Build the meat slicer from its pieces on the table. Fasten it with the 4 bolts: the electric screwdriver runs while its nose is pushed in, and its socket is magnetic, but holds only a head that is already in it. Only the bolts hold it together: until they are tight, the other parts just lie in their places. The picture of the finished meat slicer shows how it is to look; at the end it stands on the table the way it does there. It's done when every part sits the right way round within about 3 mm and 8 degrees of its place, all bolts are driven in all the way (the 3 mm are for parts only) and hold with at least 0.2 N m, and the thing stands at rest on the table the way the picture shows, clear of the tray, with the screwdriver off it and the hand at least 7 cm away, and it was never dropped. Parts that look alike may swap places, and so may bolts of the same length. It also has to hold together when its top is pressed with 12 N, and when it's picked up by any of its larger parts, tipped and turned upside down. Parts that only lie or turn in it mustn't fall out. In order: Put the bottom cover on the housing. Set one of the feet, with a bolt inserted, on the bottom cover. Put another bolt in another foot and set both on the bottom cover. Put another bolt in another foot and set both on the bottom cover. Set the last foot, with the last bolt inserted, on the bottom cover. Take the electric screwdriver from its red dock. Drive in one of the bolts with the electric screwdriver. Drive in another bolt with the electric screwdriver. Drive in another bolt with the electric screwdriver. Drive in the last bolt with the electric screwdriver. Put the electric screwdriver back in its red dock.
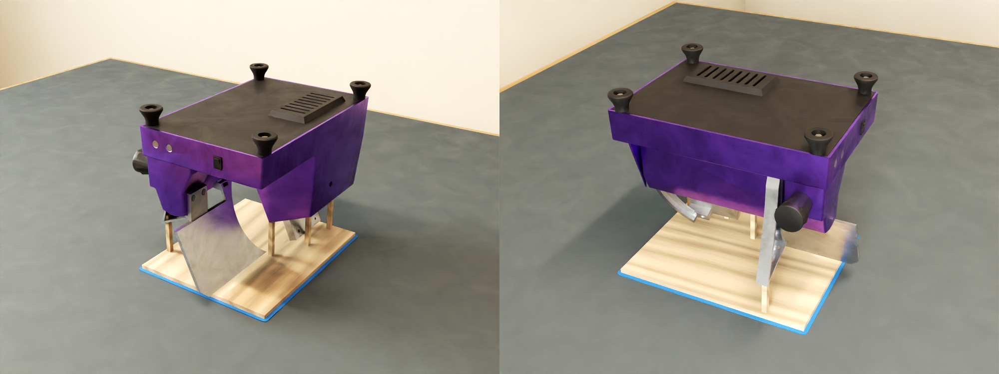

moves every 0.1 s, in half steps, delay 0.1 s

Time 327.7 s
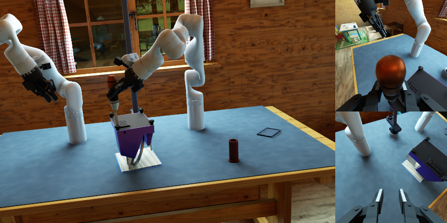C516 R374570579529588536589488457033e322494625 L440567563424557532540501592035e523507611

L498520500
hold
hold
hold
hold
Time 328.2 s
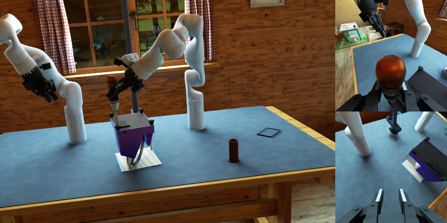C516 R374570579529588536589488457033e322494625 L440567563425557532540501592035e523507611

hold
hold
Le507510491
hold
hold
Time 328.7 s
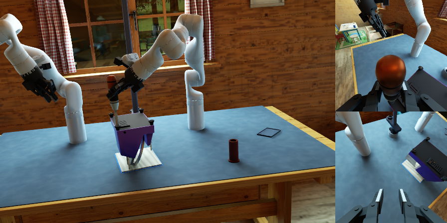C516 R374570579529588536589488457033e322494625 L440567563425557532540501592035e524508611

L500522498
hold
hold
hold
hold
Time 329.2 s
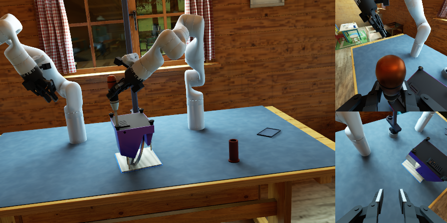C516 R374570579529588536589488457033e322494625 L440567563424557533540501592035e524508610

hold
hold
hold
hold
hold
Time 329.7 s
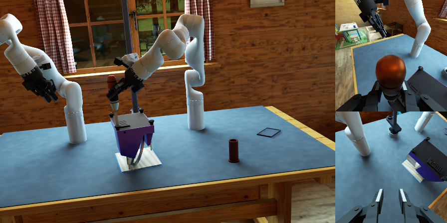C516 R374570579529588536589488457033e322494625 L440567563424557533540501592035e524508610

hold
hold
hold
hold
hold
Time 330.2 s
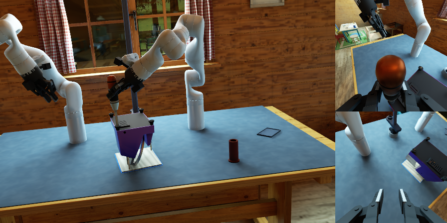C516 R374570579529588536589488457033e322494625 L440567563424557533540501592035e524508610

hold
hold
hold
hold
hold
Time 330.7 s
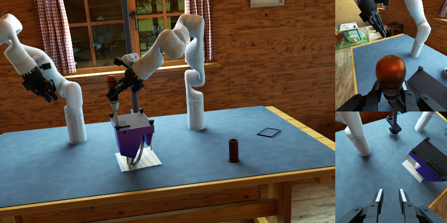C516 R374570579529588536589488457033e322494625 L440567563424557533540501592035e524508610

hold
hold
hold
hold
hold
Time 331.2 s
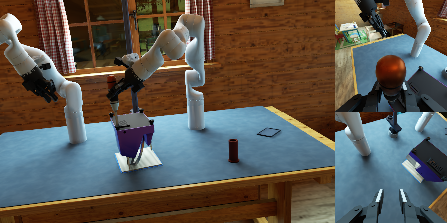C516 R374570579529588536589488457033e322494625 L440567563424557533540501592035e524508610

hold
hold
hold
L500520500
L500518500
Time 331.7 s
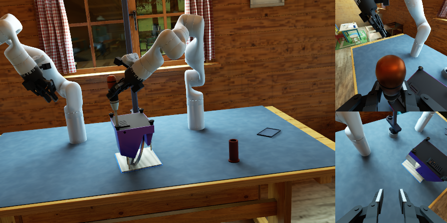C516 R374570579529588536589488457033e322494625 L440567563425557533540501592035e524508610

L500514498
L500508498
L500500498
L500492500
L500486504500502500500
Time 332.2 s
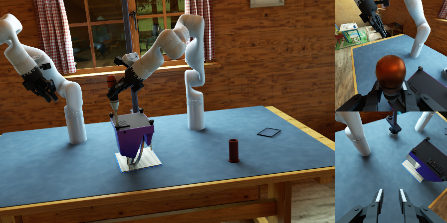C516 R374570579529588536589488457033e322494625 L440566563424557533540501592035e524508610

L499478510500504500500
L492468529500508500500
L482474548500514500500
L477486568500520500500
L478492582502526500500
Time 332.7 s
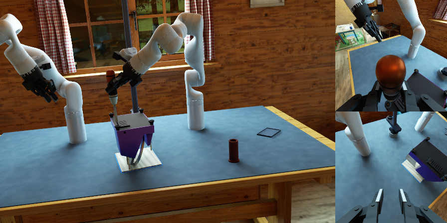C516 R374570579529588536589488457033e322494625 L438561569426557537546501589035e523506612

L476496596502530500500
L474500600500532500500
L474500598500532502500
L474500598500532500500
L475500590502528500500
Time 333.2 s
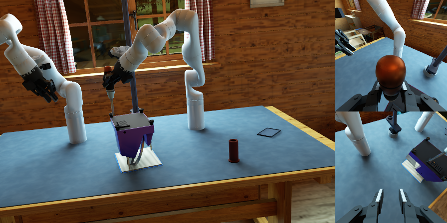C516 R374570579529588537589488457033e322494625 L432561593438556555567502574035e518502617

L476498578500524500500
L483502556500518500500
L487500537500512500500
L494500517500506500500
hold
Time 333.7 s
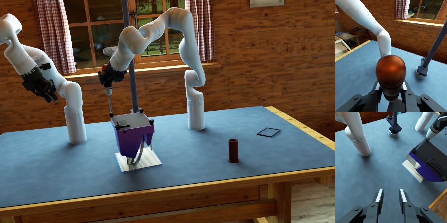C516 R374570579529588537589488457033e322494625 L427561611450556566580501560035e512500620

hold
hold
hold
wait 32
L500500500
L500504500
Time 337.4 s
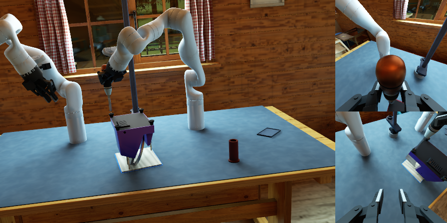C516 R374570579529588536589488457033e322494625 L426561612451556566581502559035e511500620

L500506500
L500508498
L500508498
L500506498
L500502500
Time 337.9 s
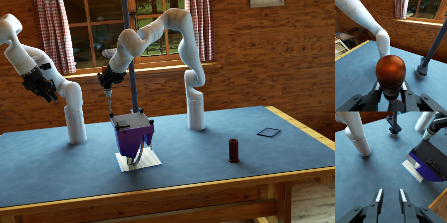C516 R374570579529588536589488457033e322494625 L426563612451556567581502559035e511501619

L502504500
hold
L502504500
hold
hold
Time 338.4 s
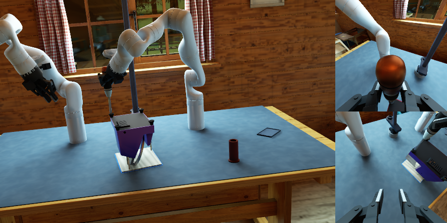C516 R374570579529588536589488457033e322494625 L426563612451556567581502559035e511501619

hold
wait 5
L502502500
L502498500
L502492500
L500484498
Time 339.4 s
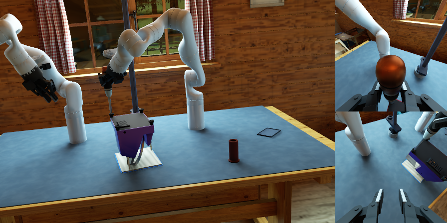C516 R374570579529588536589488457033e322494625 L427563612451556567581501559035e512501620

L498478500
L498480500
hold
hold
hold
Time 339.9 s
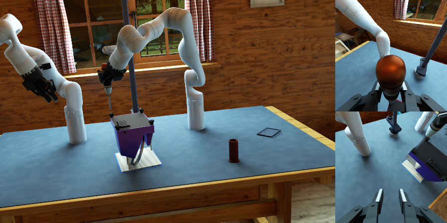C516 R374570579529588536589488457033e322494625 L426560612451556566581502559035e511500620

L502498500
hold
hold
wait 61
L500504500
L498508500
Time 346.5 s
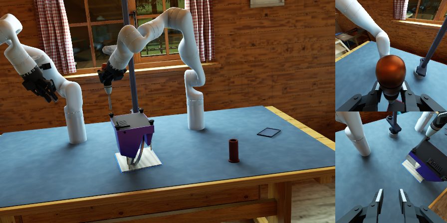C516 R374570579529588536589488457033e322494625 L427560612451556566581502559035e512500620

L500512500
L500510500
L500510498
L500506498
L500504500
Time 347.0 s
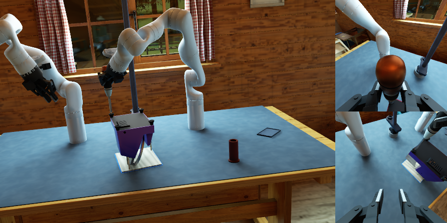C516 R374570579529588536589488457033e322494625 L427563612451556566581502559035e511500620

L500502500
hold
L500502498
hold
hold
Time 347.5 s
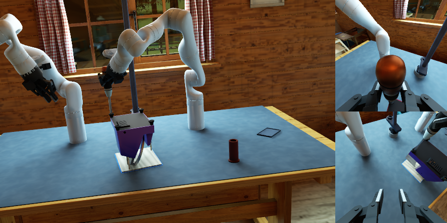C516 R374570579529588536589488457033e322494625 L426563612451556567581501559035e511501619

hold
hold
hold
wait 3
L500500500
L500496500
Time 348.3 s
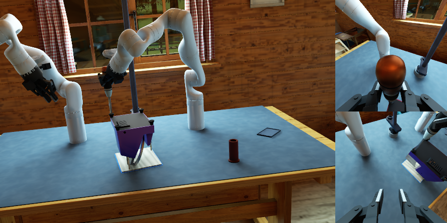C516 R374570579529588536589488457033e322494625 L426563612451556567581501559035e511501619

hold
hold
L500500502
L500502502
hold
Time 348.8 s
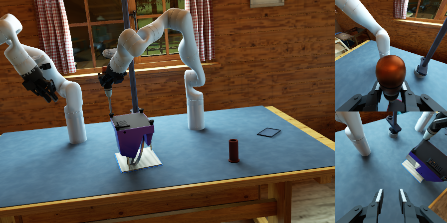C516 R374570579529588536589488457033e322494625 L427563612451556566581501559035e511501620

hold
L500504498
hold
hold
L500502500
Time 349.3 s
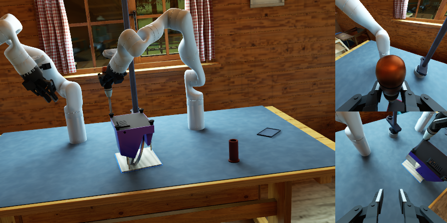C516 R374570579529588536589488457033e322494625 L427563612451556567581501559035e511501619

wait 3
L500504500
L500508500
L500510500
L500512500
L500512500
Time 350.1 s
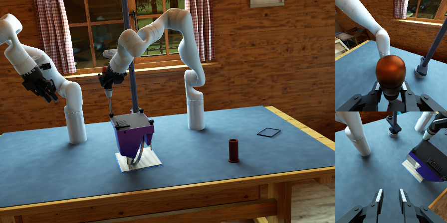C516 R374570579529588536589488457033e322494625 L427564612451556567581502559035e511501619

L502512500
L500514498
hold
L500512500
hold
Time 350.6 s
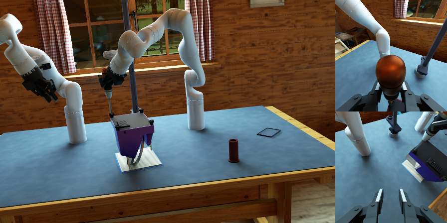C516 R374570579529588536589488457033e322494625 L426565612451556566581502559035e511501619

L500512500
hold
hold
hold
hold
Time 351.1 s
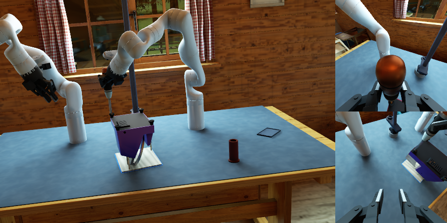C516 R374570579529588536589488457033e322494625 L426565612450556567581502559035e511501619

hold
L502512498
hold
hold
L502514498
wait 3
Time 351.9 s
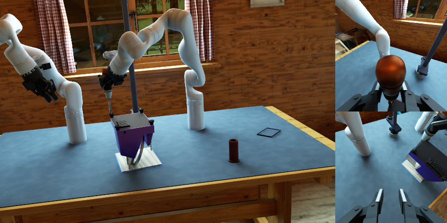C516 R374570579529588536589488457033e322494625 L426565612450555567581502559035e511501619

hold
hold
hold
L502516498
hold
hold
hold
hold
hold
L502514498
hold
hold
hold
L502516498
hold
hold
L502514496
hold
hold
L502514498
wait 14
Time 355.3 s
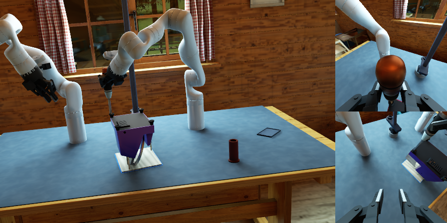C516 R374570579529588536589488457033e322494625 L426565612450555567581502559035e512501619

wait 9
L502516498
hold
hold
hold
hold
hold
Le488502501
hold
hold
L502514498
hold
hold
L502516498
hold
hold
hold
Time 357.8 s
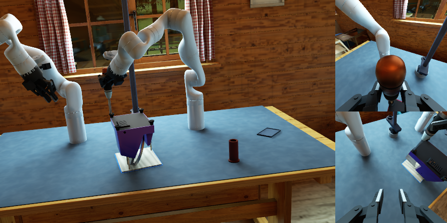C516 R374570579529588536589488457033e322494625 L426565612450555567581503558035e511501619

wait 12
Le490504499
L502514496
L502510498
L502504498
L502496498
L502490498
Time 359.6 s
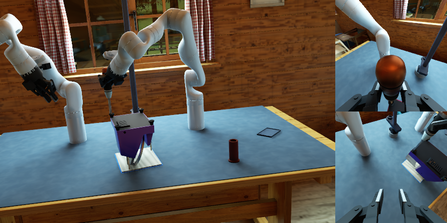C516 R374570579529588536589488457033e322494625 L426564612450555567581502559035e511501620

L500484498
L500478498
L500476500
L500484502
hold
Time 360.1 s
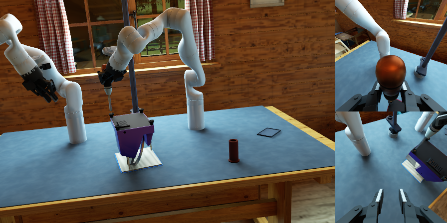C516 R374570579529588536589488457033e322494625 L427560612451556566581501559035e511500621

hold
hold
hold
hold
hold
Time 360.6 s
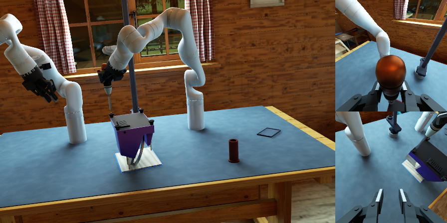C516 R374570579529588536589488457033e322494625 L427560612451556566581501559035e511500621

hold
hold
hold
hold
hold
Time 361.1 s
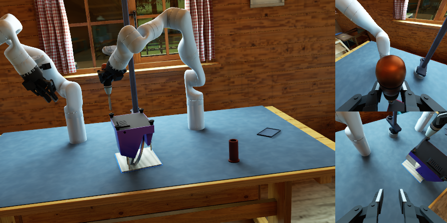C516 R374570579529588536589488457033e322494625 L427560612451556566581501559035e511500621

hold
hold
hold
hold
hold
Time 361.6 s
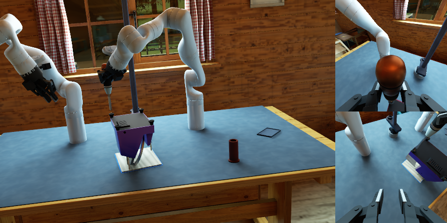C516 R374570579529588536589488457033e322494625 L427560612451556566581501559035e511500621

hold
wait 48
L502502498
L502508498
L502514498
L500514500
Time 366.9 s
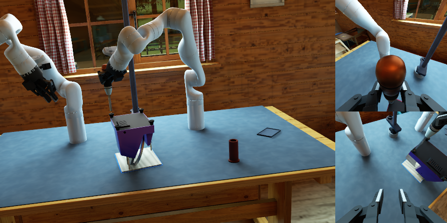C516 R374570579529588536589488457033e322494625 L427561612451556566581502559035e511500621

L500508500
L500504500
L500504500
hold
L500502500
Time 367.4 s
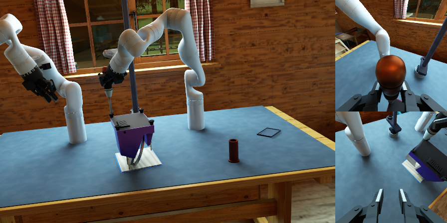C516 R374570579529588536589488457033e322494625 L427563612451556566581502559035e511500620

L500502502
hold
L498502502
hold
hold
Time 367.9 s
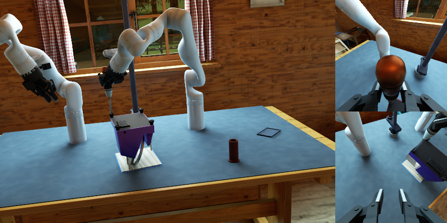C516 R374570579529588536589488457033e322494625 L427563612451557566581502559035e510500620

hold
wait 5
L500506500
L500510500
L500510500502500500500
L500510500
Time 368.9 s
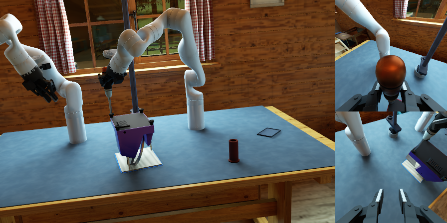C516 R374570579529588536589488457033e322494625 L427564612451556566581502559035e510500620

L500510500
L500512500
L500512500
hold
hold
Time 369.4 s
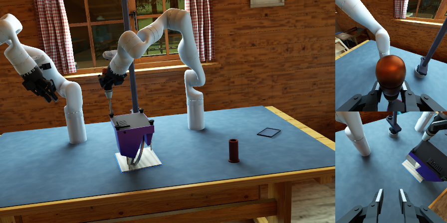C516 R374570579529588536589488457033e322494625 L426565612451556567581501559035e510501620

L500510500
hold
hold
hold
hold
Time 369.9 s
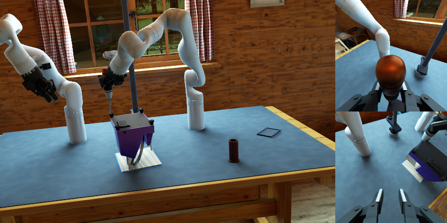C516 R374570579529588536589488457033e322494625 L427565612451556566581502559035e510501620

hold
hold
L500510500
L500512500
L500512500
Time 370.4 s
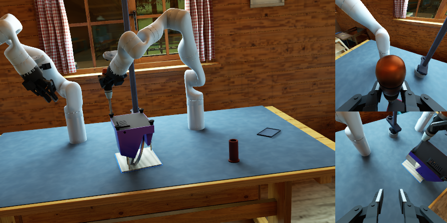C516 R374570579529588536589488457033e322494625 L427565612451556566581502559035e510501620

L500514500
hold
hold
hold
hold
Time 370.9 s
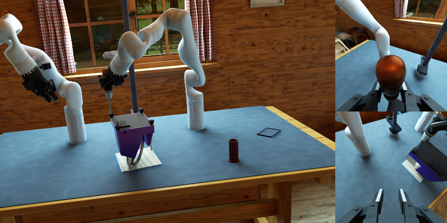C516 R374570579529588536589488457033e322494625 L427566612451556566581502559035e510501620

hold
L500514500
hold
hold
hold
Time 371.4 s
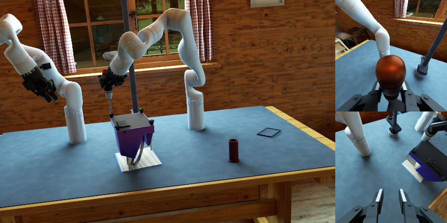C516 R374570579529588536589488457033e322494625 L427566612451556566581502559035e510501620

hold
hold
hold
hold
L500512500
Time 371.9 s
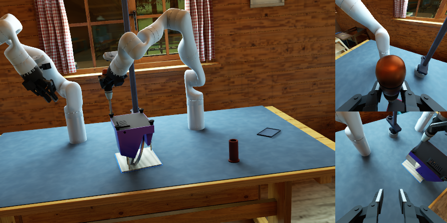C516 R374570579529588536589488457033e322494625 L427566612451556566581502559035e510501620

L500514500
hold
hold
L500514500
hold
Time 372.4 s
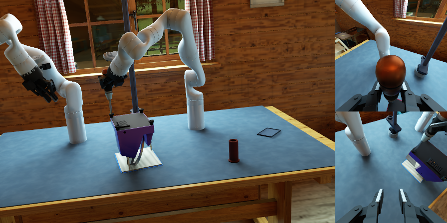C516 R374570579529588536589488457033e322494625 L427566612451556566581502559035e510501620

hold
hold
L500514500
hold
hold
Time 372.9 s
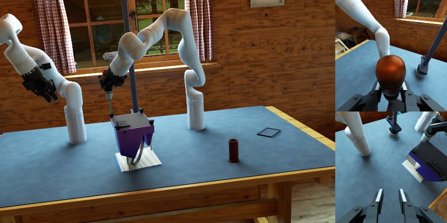C516 R374570579529588536589488457033e322494625 L427566612451556566581502559035e510501620

hold
hold
L500514500
hold
hold
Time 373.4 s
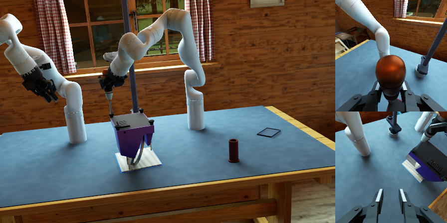C516 R374570579529588536589488457033e322494625 L427567612451556566581502559035e510501620

hold
hold
hold
hold
hold
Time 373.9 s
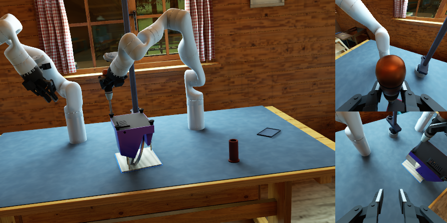C516 R374570579529588536589488457033e322494625 L427567612451556566581502559035e511501619

hold
hold
hold
hold
hold
